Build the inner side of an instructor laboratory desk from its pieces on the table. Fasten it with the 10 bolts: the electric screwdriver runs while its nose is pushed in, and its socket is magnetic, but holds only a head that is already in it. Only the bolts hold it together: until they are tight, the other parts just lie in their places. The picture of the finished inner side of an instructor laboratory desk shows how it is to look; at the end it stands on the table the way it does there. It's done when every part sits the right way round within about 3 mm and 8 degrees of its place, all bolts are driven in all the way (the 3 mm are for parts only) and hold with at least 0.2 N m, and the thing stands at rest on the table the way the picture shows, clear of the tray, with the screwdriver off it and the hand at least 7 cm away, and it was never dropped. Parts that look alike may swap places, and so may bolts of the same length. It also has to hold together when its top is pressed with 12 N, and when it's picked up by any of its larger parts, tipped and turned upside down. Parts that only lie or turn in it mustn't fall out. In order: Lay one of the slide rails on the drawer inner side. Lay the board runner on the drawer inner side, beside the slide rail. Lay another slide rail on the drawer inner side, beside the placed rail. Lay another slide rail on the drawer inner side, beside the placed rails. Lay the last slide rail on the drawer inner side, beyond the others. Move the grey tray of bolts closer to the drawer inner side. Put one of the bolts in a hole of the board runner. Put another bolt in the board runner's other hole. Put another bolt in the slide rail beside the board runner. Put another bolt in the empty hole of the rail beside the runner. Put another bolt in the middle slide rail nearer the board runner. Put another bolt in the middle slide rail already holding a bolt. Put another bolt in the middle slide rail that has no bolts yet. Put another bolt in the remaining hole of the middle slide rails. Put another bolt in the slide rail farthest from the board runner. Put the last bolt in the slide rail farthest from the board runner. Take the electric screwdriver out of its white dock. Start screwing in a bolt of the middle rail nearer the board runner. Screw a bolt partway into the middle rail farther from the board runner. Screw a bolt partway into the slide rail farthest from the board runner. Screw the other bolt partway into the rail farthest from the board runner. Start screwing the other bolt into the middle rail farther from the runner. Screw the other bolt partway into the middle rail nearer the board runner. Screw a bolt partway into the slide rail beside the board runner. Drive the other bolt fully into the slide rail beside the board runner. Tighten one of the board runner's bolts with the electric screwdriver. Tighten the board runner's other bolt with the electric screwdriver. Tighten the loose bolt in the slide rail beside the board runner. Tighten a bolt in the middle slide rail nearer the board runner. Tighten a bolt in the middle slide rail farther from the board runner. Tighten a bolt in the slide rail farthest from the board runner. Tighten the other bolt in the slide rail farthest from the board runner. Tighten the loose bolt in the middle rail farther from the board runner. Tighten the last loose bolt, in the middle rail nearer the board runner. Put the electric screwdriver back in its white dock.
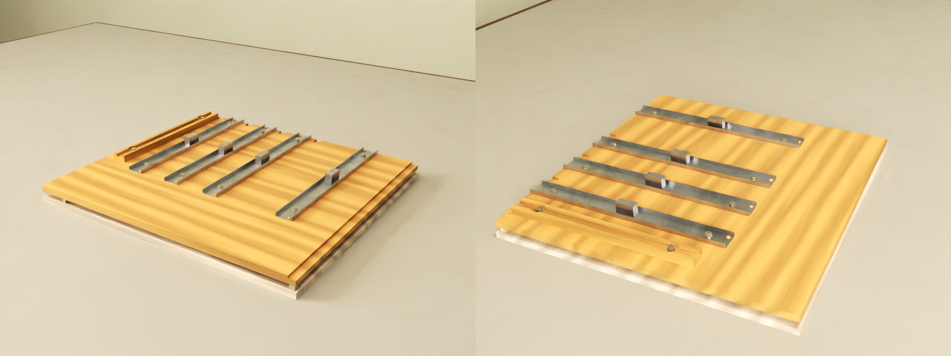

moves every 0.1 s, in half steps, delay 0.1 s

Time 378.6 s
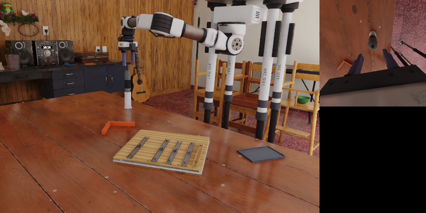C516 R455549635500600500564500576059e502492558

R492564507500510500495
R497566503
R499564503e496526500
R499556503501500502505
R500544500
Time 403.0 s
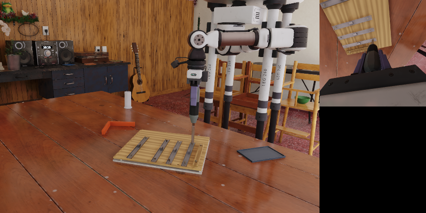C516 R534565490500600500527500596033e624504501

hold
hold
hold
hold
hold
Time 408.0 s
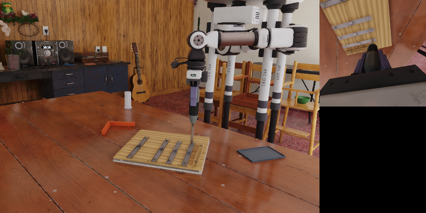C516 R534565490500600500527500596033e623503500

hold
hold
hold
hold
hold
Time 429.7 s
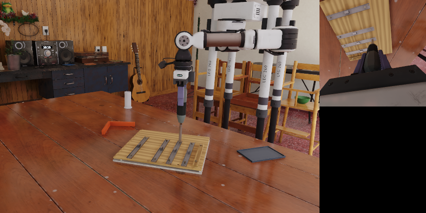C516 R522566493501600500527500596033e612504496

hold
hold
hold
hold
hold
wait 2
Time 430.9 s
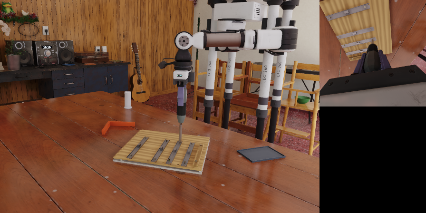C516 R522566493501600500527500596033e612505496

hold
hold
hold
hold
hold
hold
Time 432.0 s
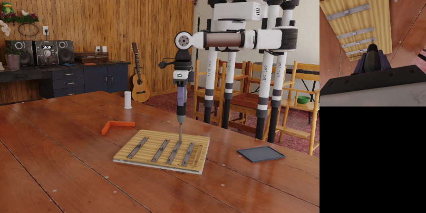C516 R522565493501600500527500596033e612504496

R500488500
R500490500498500501500
R500492500
hold
hold
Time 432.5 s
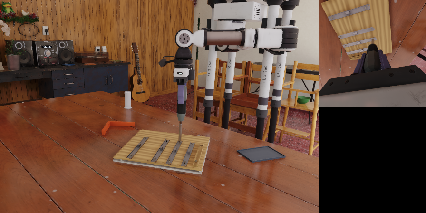C516 R522564493500600500527500596033e612504496

hold
R500498500
hold
hold
hold
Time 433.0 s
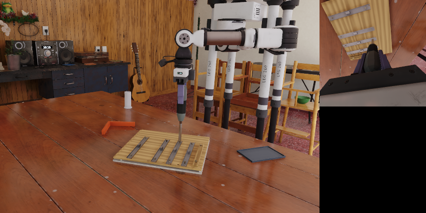C516 R522564492500600500527500596033e612504496

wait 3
R501498502
R499498503
hold
R499496503
hold
hold
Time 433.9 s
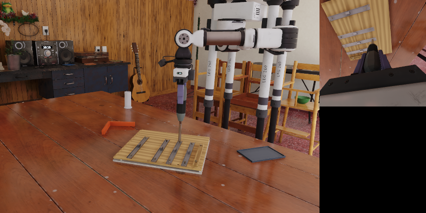C516 R522564493500600500527500596033e612504496

R500498500
R499498498
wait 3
R503496501
hold
R501498502
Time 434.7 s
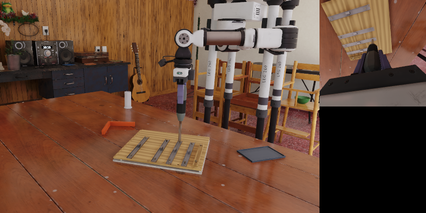C516 R522564493500600500527500596033e612504496

R498500501
R498502501
R500502500
R502504499
R502506499
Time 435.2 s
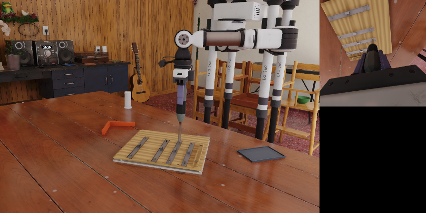C516 R522565493500600500527500596032e612504496

R500508500
R499510498
R499508498
R499506498
hold
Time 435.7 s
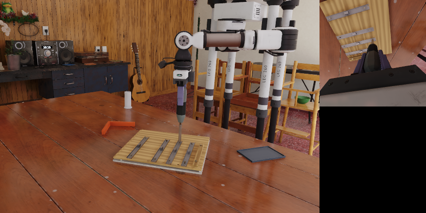C516 R522566493500600500527499596033e612505496

hold
hold
R499506498
R499508498
R499510498
hold
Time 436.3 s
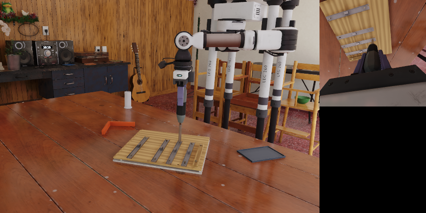C516 R522566493500600501527499596033e612505496

hold
hold
hold
hold
hold
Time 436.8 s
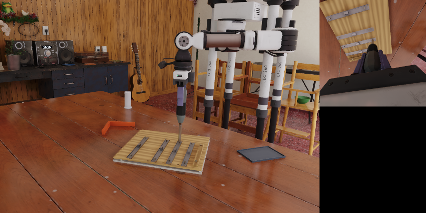C516 R522566493500600501527499596033e612505496

hold
hold
hold
hold
hold
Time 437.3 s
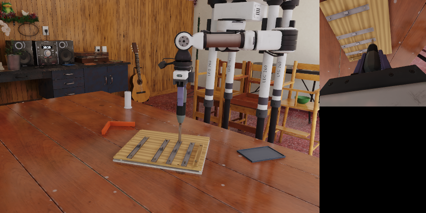C516 R522566493500600501527499596033e612505496

hold
hold
hold
hold
hold
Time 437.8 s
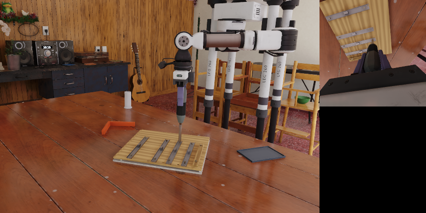C516 R522566493501600501527499596033e612505496

hold
hold
hold
hold
R499508498
hold
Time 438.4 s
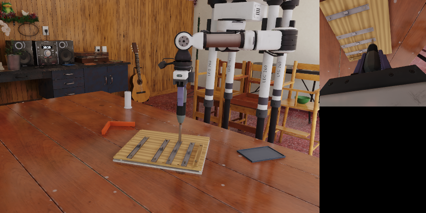C516 R522566493501600501527499596033e612505496

R499510498
hold
Re503498501
hold
hold
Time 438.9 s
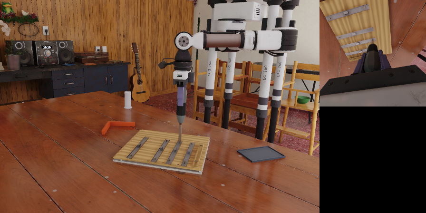C516 R522566493501600501527499596033e612505496

hold
hold
hold
hold
hold
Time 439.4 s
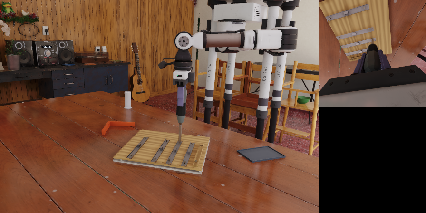C516 R522566493501600501527499596033e612505496

R499512498
R499508498
R499500498
R499492498
R499490498
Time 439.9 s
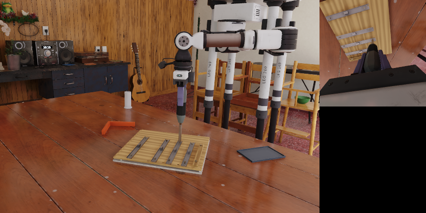C516 R522565493501600501527499596033e612504496

R497492499
hold
hold
hold
hold
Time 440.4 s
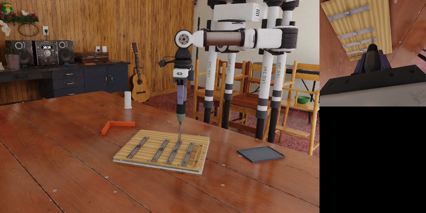C516 R522564493500600499527500596033e612504496

hold
hold
hold
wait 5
R501498502
hold
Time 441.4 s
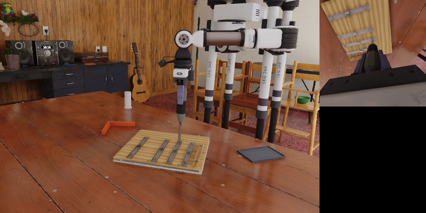C516 R522564493500600500527500596033e612504496

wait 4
R499498498
hold
R501498497
R502498499
hold
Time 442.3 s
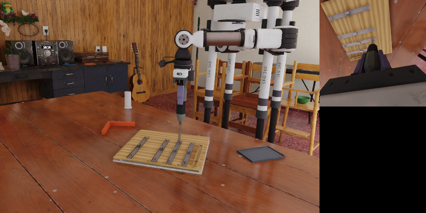C516 R522565493500600500527500596033e612504496

R501498502
R499500503
hold
R500504500
R500508500
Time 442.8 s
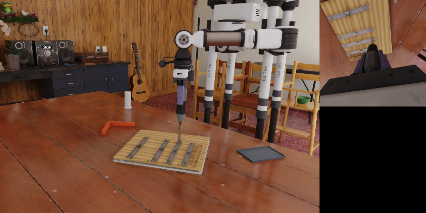C516 R522565493500600500527500596033e612504496

R500512500
R499512498
R499512498
hold
hold
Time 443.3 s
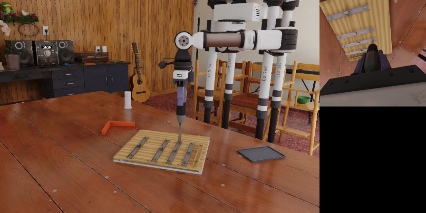C516 R522566493500600500527500596033e612505496

hold
hold
hold
R500508500
hold
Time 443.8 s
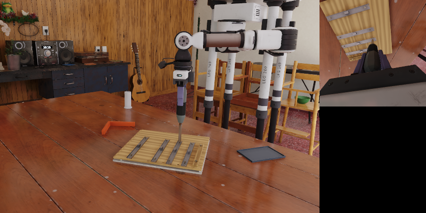C516 R522566493500600500527500596033e612505496

hold
hold
hold
hold
hold
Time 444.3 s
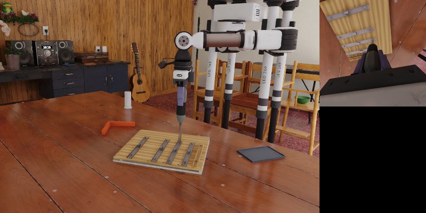C516 R522566493500600500527500596033e612505496

hold
hold
hold
hold
R500506500
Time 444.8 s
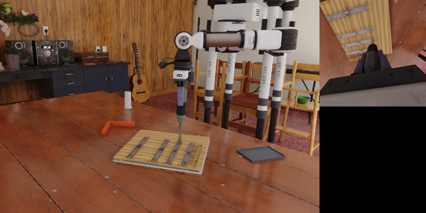C516 R522566493500600500527500596033e612505496

R500502500
R499496498
R499494498
R500494500
hold
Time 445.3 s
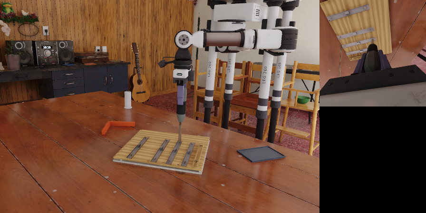C516 R522565493500600500527500596033e612505496

hold
R500496500
hold
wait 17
R499496498
hold
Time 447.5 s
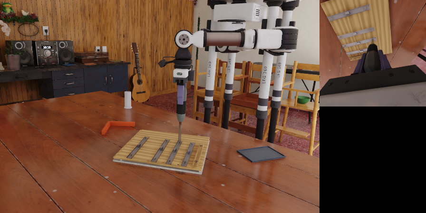C516 R522565493500600500527500596033e612505496

hold
R503498501
hold
R501500502
hold
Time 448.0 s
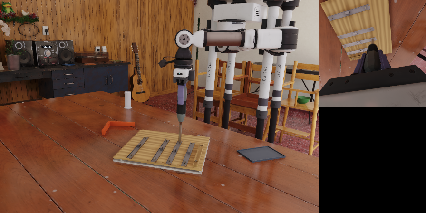C516 R522565493500600500527500596033e612505496

R498502501
R500504500
R500508500
R498510501e503502501
R498512501
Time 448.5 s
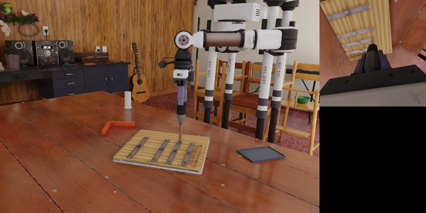C516 R522566493501600499527500596033e612505496

R498510501
hold
hold
hold
hold
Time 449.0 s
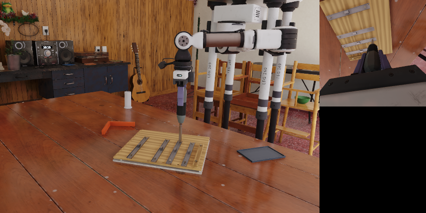C516 R522566493501600499527501596033e612505496

hold
hold
hold
hold
hold
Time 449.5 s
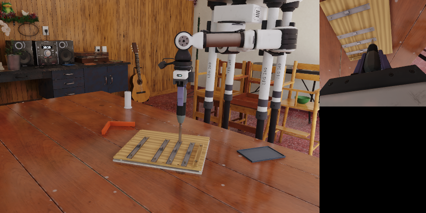C516 R522566493500600499527501596033e612505496

hold
hold
hold
hold
hold
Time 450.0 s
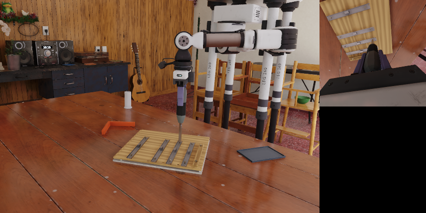C516 R522566493500600499527501596033e612505496

hold
hold
hold
hold
hold
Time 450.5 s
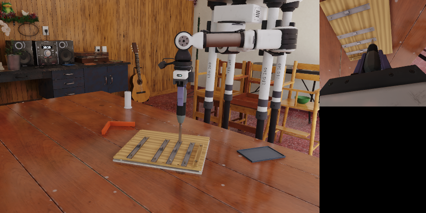C516 R522566493500600499527501596033e612505496

hold
hold
hold
hold
hold
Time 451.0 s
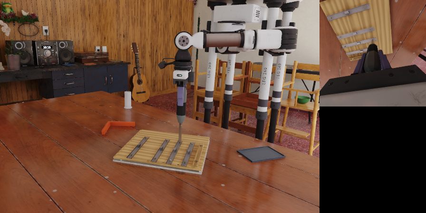C516 R522566493500600499527501596033e612505496

hold
hold
hold
hold
hold
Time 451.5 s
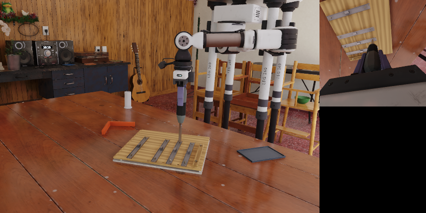C516 R522566493500600499527501596033e612505496

hold
hold
hold
hold
hold
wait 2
